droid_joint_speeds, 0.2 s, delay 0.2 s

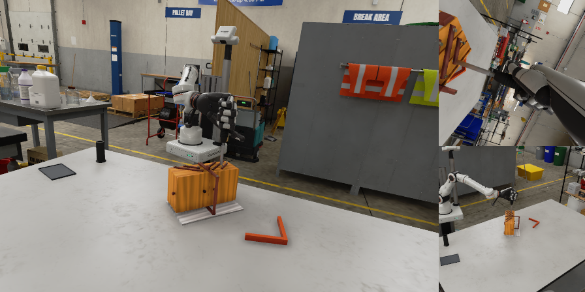R joints -36 32 73 -75 -54 17, 643 638 311, 67 68 -28, -69 72 8, 0, tips 91 136 113, 31 51 90, 8 54 79, -17 57 82, -41 61 67. Torso joints 356. Base. Camera 1332 1049 503, -81 -51 -30, -56 82 10

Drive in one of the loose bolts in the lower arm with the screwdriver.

[0.00, 0.02, -0.05, 0.03, -0.01, 0.02, 1.00, 0.000, 0.000, 0.000, 0.000, 0.000, 0.000, 0.000, 0.000, 0.000, 0.000, 0.000, 0.000, 0.000, 0.000, 0.000, 0.000, 0.000, 0.000, 0.00]
